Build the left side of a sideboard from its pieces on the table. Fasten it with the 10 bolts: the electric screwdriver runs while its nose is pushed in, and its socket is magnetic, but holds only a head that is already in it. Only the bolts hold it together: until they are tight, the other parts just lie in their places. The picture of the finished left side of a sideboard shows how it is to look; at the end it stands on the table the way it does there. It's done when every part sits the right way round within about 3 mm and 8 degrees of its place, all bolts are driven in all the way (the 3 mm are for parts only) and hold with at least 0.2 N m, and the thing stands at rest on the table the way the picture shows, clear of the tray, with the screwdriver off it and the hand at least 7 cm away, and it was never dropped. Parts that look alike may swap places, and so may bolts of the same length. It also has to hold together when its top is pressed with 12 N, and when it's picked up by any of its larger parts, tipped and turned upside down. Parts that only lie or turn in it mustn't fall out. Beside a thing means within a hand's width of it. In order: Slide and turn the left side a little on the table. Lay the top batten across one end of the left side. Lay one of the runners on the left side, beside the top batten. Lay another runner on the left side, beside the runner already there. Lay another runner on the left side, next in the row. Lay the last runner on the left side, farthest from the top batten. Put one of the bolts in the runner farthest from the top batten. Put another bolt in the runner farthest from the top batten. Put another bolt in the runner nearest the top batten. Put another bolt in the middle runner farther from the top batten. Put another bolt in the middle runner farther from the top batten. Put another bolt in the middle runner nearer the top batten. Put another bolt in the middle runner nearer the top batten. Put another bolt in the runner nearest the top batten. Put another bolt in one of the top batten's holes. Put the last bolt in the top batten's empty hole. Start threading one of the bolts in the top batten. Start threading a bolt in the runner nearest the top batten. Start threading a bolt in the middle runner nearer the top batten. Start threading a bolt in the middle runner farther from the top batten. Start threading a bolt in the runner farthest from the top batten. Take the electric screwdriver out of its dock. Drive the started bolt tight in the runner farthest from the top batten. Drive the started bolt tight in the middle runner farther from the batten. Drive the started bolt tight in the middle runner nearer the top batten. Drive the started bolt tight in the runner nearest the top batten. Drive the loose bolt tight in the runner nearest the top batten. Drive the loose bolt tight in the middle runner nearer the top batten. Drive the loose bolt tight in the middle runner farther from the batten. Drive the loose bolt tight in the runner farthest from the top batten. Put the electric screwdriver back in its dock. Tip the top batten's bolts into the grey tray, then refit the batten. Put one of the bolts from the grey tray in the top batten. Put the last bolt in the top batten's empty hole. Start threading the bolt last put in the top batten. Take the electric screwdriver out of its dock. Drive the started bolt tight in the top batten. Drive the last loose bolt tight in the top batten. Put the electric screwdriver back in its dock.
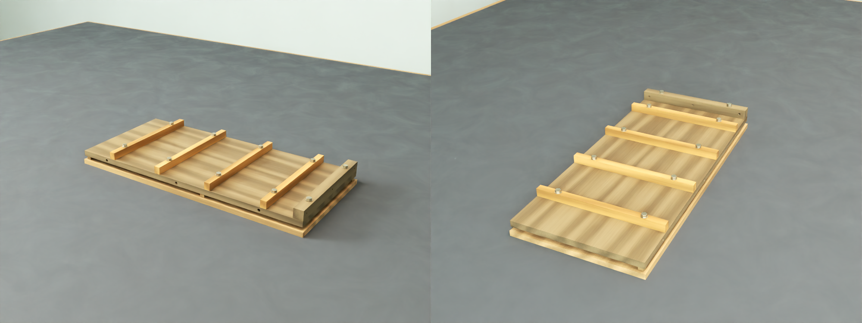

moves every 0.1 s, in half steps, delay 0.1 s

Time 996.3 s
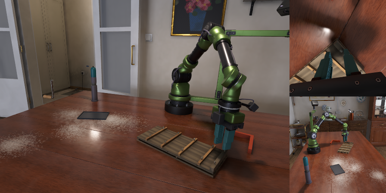C516 R568584384499600499542500409030e571486450

R491500507500406500500
R491500507500404500500
R491500507500404500500
R491500509500406500500
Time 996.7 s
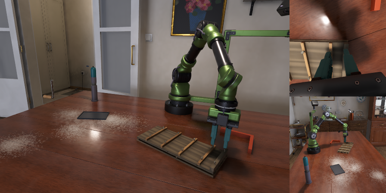C516 R566584385500600499592500460030e564484451

R492502509500406500500
R493500507500406500500e482496501
R493500507500408502500
R493502507500420502500
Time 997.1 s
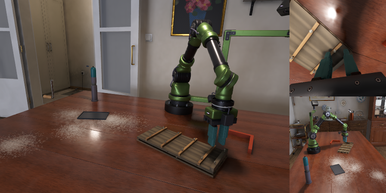C516 R564584387500600499592500539030e557482452

R493506505500440500500
R496506501500464500500
R498506502502486500500
R500504500
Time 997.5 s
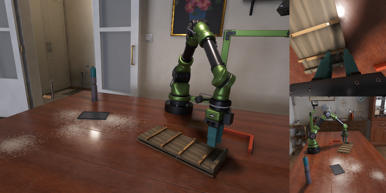C516 R563585388500600499570501571030e555482451

R502502500500500500500
hold
hold
hold
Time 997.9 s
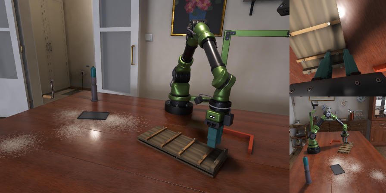C516 R563585388500600499570500571030e555482451

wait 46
R500500500500500500470
hold
hold
hold
hold
hold
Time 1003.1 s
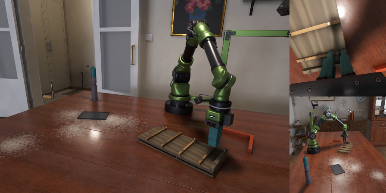C516 R563585388500600499570500571003e555482451

hold
R498502502
R497504504
R498504502
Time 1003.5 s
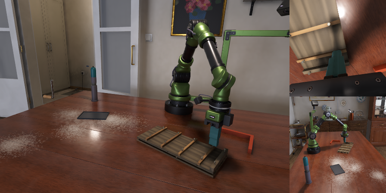C516 R563586388500600499570500571000e555482451

R500504500
R500504498
R500504498500504500500
R500504500500538500500
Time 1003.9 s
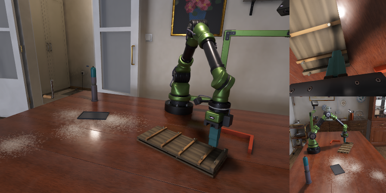C516 R563586388500600499570500571000e555483451

R500504500500580500500
R500504500500600500500
R500504500500604500500
R500504502500604500500
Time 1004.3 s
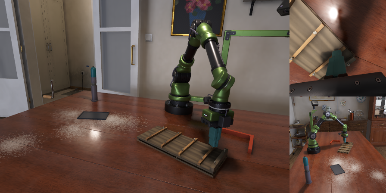C516 R563586388500600499599500510000e560483451

R500504502500602500500
R500504502500602500500
R500504500500604500500
R500504500500604500500
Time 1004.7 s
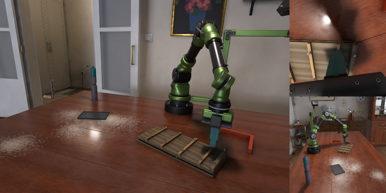C516 R562586388499600499577500437000e566483452

R500504500500602500500
R500504500500602500500
R500504500500602500500
R500504500500602500500
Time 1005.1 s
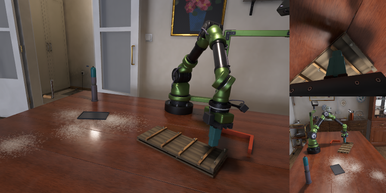C516 R563586388499600500510500401000e572485452

R500504500500604500500
R500504500500604500500
R500502502500598500500e538518500
R498500502500562500500
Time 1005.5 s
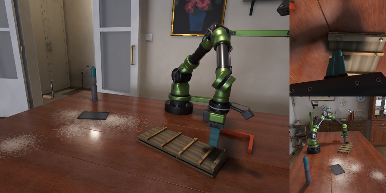C516 R563586389499600501438500422000e579488452

R498496500500518502500
R500496500500466502500
R502496500500422500500
R500498500500402500500
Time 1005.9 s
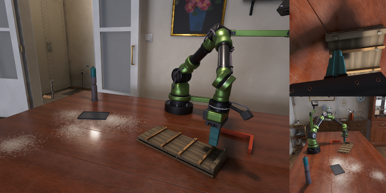C516 R563586389499600500454500411000e578487453

R500500500500398500500
R500500500500400500500
R500498500500400500500
R500500500500400500500
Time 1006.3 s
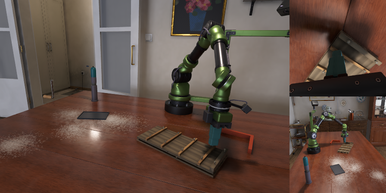C516 R563585388499600499520500402000e573484453

R500500500500400500500
R500500500500400500500
R500500500502400500500
R500498500502400500500
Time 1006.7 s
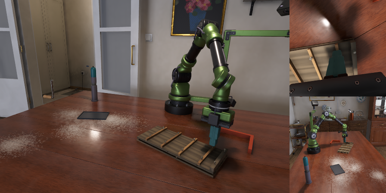C516 R563586388499600499587500451000e564483452

R500498500500400500500
R498500500500400500500
R500502500500400500500
R500502500500400500500
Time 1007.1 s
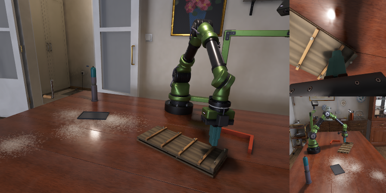C516 R563585388500600499597501526000e558482452

R500500500500400500500
R502500500500400500500
R502500500500400500500
R500502500500400500500
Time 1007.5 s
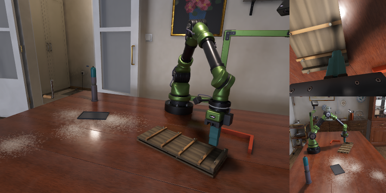C516 R563585388500600499560501580000e554482451

R500502500500404500500
R500504500500438500500
R500506500
R500506502
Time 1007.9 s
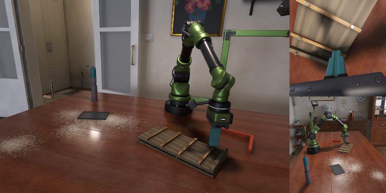C516 R563586388500600499507501600000e549483450

R500504502500504500500
R500504500502538500500
R500504500502580500500
R500504500500598500500
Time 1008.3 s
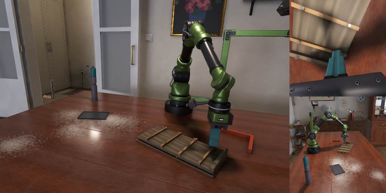C516 R563586388500600500536500593000e551483450

R498502502500602500500e532498503
R498504502500604500500
R500504500500604500500
R500504500500602500500
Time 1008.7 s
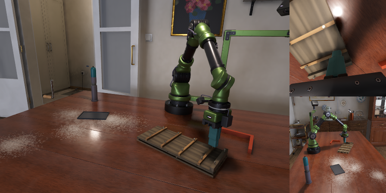C516 R563586388500600499591500542000e557483451

R500504500500602500500
R500504502500602500500
R500504502500602500500
R500504500500602500500
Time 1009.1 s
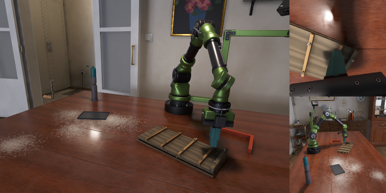C516 R563586388499600499595500468000e563483452

R500504500500602500500
R500504502500604500500
R500504502500604500500
R500504502500602500500
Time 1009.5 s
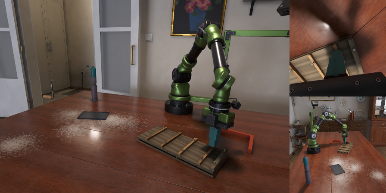C516 R563586388499600499545500411000e569484452

R500502502500602500500
R500502502500602500500
R500504502500602500500
R500504500500602500500
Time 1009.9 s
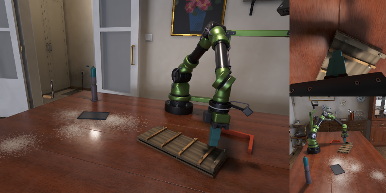C516 R563586389499600500471499404000e576486452

R500504500500598500500e537518498
R500500502500564500500
R500498502500524500530
R500494500
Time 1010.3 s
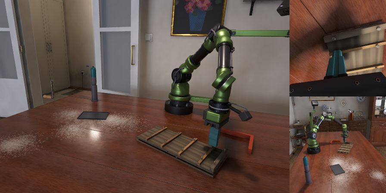C516 R563586389499600500430499428000e581488453

R500490498
R498492498
R500496500
hold
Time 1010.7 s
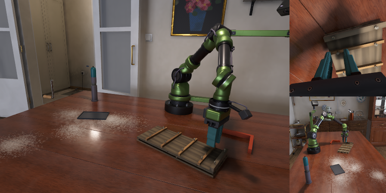C516 R562585389499600500430499428030e580487453

R500500500
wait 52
R500500500500498500500
R500498502500490500500
R497494504500474500500
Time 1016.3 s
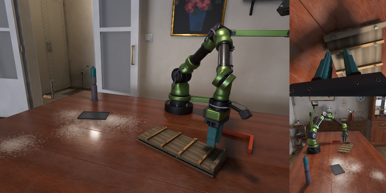C516 R562585389499600500432499427030e580487453

R493494505502448500500
R489496508502424500500
R486500512500408500500
R486500514500400500500
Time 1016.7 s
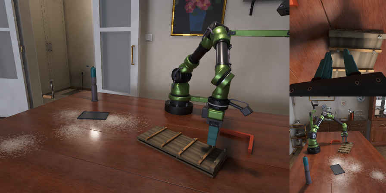C516 R561584390499600500470500404030e574484454

R486500512500396500500
R486500510500396500500
R486498512500396500500
R486498512500396500500
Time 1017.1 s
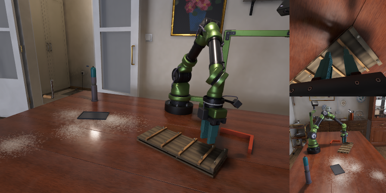C516 R558584393499600499547500412030e566480456

R486500510500396500500
R486502510502396500500
R486500512502396500500
R486500514500396500500
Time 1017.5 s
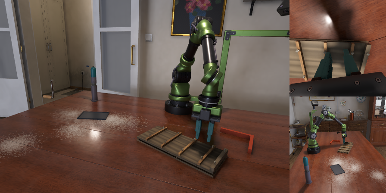C516 R555584395499600499593500463030e560478457

R486500512500396500500
R486500512500398500500
R486500512500398500500
R488502510500406500500e481498505
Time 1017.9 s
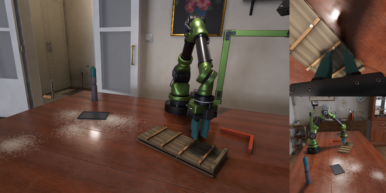C516 R551584398500600499587500549030e551477459

R491504509500426500500
R493506507502448500500
R495506503502474500500
R500506500500492500500
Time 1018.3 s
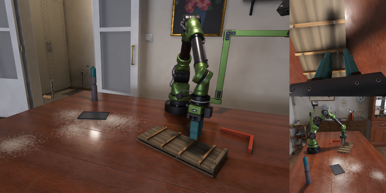C516 R549585400500600500553500585030e549477459

R500504500
hold
hold
hold
hold
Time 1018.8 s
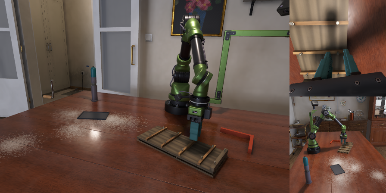C516 R549585400500600500552500586030e549477459

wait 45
R500500500500500500470
hold
hold
hold
hold
hold
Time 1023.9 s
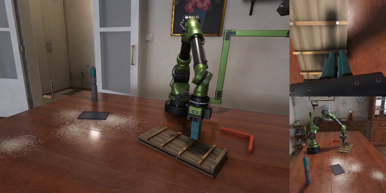C516 R549585400500600500552500586000e549477459

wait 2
R500502502
R498504502
R498506500
R500506500
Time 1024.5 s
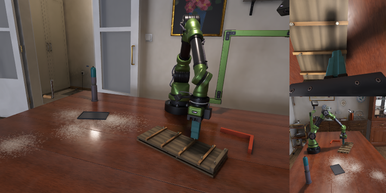C516 R549586400500600500552500586000e548477458

hold
R502504502500528500500
R502504500500570500500
R502504500500594500500
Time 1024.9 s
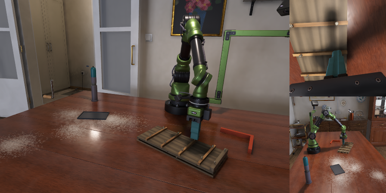C516 R549586400500600499565501576000e550477458

R500504500500602500500
R502504502500604500500
R502504502500604498500
R502504502500604498500
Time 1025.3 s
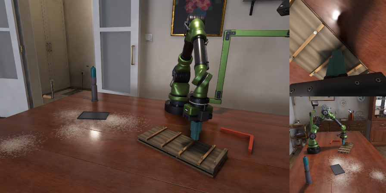C516 R549586400499600499599501510000e555477458

R502504502500604500500
R502504502500604500500
R502504502500604498500
R502504502502604498500
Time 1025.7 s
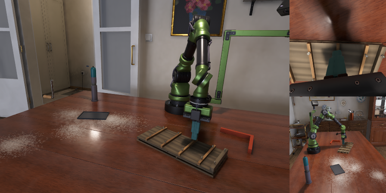C516 R549586400499600499578500437000e561478458

R502504500502606500500e537510494
R502504500500604500500
R502502502500604500500
R502502502500604500500
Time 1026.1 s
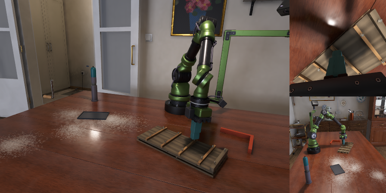C516 R549586400499600500510500401000e568479457

R502502500500604500500
R500500500500576500500
R500496498500534500500
R500494498500482500500
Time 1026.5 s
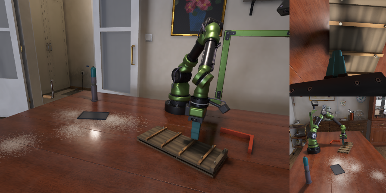C516 R549586400499600500449500414000e573481457

R500496500500432500500
R498498500500406500500
R500500500500400500500
R500500500500400500500
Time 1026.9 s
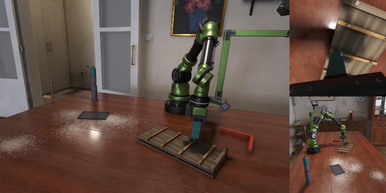C516 R549585400499600500498500400000e567479458

R500500500500400500500
R500500500500400500500
R500500500500400500500
R500500500500400500500
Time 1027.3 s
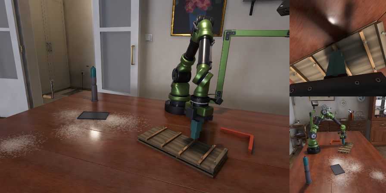C516 R549585400499600499568500427000e560477458

R500500500502400500500
R500500500502400500500
R500500500500400500500
R500500500500400500500e484498501
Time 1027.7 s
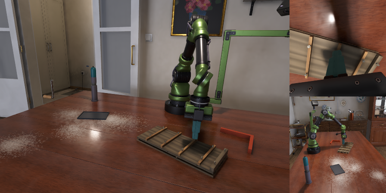C516 R549585400499600500599501485000e556477458

R500500500500400500500
R500500500500400500500
R500500502500400500500
R500500502500400500500
